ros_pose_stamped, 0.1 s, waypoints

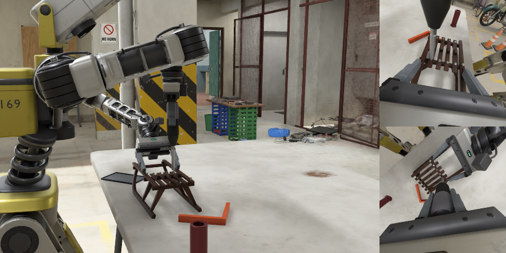R 380 74 260, 0 -1 -100, 34 94 -1, 37. L 347 104 107, 3 -85 -52, -100 -3 0, 103. Base. Camera 22 -1134 447, 32 93 -16, 95 -32 0
right_pose: {position: {x: 0.3798, y: 0.0738, z: 0.2596}, orientation: {x: 0.175, y: 0.985, z: -0.003, w: 0.001}}
right_gripper: {position: 0.0370}
left_pose: {position: {x: 0.3472, y: 0.1042, z: 0.1067}, orientation: {x: 0.626, y: -0.607, z: 0.353, w: 0.340}}
left_gripper: {position: 0.1029}
base: {forward: 0.0000, left: 0.0000, turn_left: 0.000}

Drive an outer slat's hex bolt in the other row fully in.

right_pose: {position: {x: 0.3807, y: 0.0735, z: 0.2594}, orientation: {x: 0.175, y: 0.985, z: 0.002, w: 0.004}}
right_gripper: {position: 0.0272}
left_pose: {position: {x: 0.3466, y: 0.1051, z: 0.1021}, orientation: {x: 0.628, y: -0.609, z: 0.349, w: 0.337}}
base: {forward: -0.0004, left: 0.0000, turn_left: 0.000}
